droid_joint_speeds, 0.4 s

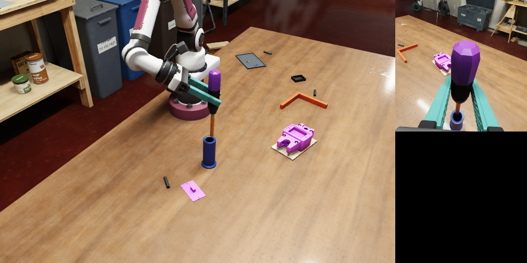R joints 81 21 118 25 97 9, 233 -229 1006, 74 45 -50, 52 -86 0, 32. Camera 630 -968 1528, -42 68 -61, 85 53 0

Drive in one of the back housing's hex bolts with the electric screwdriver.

[-0.63, -0.19, 0.14, 0.31, -0.22, 0.26, 1.00]
